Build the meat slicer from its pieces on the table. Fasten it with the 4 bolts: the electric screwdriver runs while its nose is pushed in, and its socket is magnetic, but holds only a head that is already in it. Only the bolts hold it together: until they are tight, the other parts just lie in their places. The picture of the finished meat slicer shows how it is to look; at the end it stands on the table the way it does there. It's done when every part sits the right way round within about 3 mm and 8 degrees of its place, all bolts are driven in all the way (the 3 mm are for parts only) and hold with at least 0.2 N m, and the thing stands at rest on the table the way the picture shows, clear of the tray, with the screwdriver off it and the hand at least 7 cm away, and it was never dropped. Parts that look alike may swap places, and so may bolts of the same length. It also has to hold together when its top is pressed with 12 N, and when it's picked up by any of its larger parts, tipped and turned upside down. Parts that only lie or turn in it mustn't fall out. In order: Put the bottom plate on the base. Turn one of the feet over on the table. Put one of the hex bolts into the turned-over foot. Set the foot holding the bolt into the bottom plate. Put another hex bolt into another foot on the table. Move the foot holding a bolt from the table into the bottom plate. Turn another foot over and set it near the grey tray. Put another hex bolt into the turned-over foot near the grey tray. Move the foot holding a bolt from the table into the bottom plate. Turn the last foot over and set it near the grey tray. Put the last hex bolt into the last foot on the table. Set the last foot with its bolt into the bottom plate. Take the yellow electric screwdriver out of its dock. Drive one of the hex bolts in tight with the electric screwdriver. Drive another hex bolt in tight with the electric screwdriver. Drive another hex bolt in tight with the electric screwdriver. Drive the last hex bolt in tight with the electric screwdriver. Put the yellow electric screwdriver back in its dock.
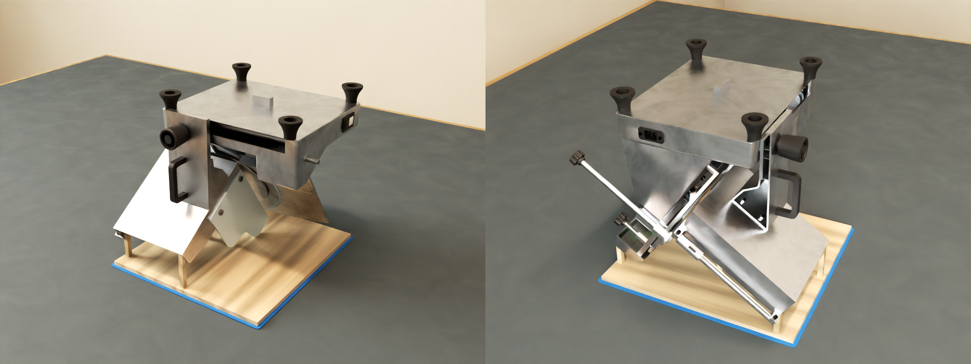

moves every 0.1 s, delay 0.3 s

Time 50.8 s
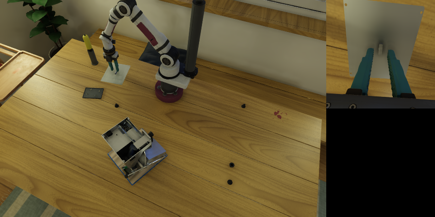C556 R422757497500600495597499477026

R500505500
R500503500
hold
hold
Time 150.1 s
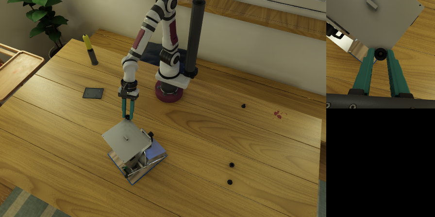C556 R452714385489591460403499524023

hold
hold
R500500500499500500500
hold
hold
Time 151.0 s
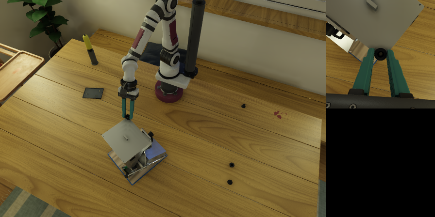C556 R452714385490591459403500524023

hold
hold
hold
hold
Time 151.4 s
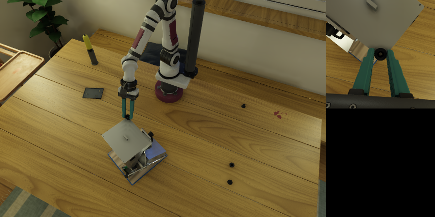C556 R452714385490591459403500524023

hold
hold
hold
hold
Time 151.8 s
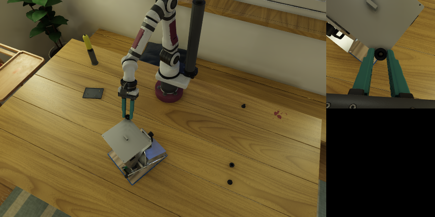C556 R452714385490591459403500524023

hold
hold
hold
hold
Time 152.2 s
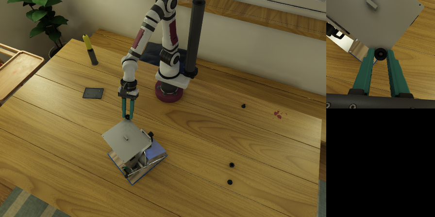C556 R452714385490591459403500524023

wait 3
R500500500500500499500
R500500501501500499500
R501500501501500499500
hold
R500500500500500499500
hold
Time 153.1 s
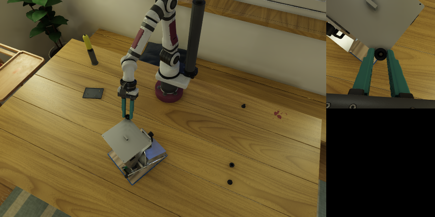C556 R452714385491591460403501524023

hold
hold
hold
hold
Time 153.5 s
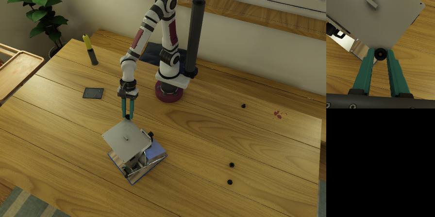C556 R452714385492591460403502524023

hold
hold
R500500500501500500500
hold
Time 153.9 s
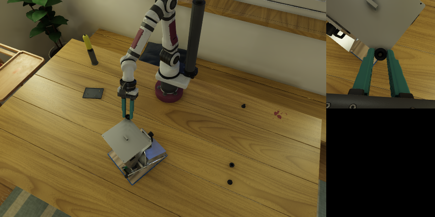C556 R452714385492591460403502524023

R499500499501500499500
hold
hold
hold
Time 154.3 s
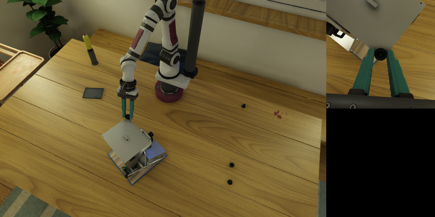C556 R452714385492592461403502524023

hold
hold
hold
hold
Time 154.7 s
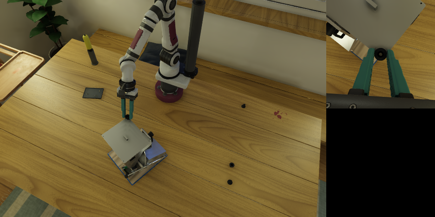C556 R452714385492592461403502524023

hold
hold
hold
hold
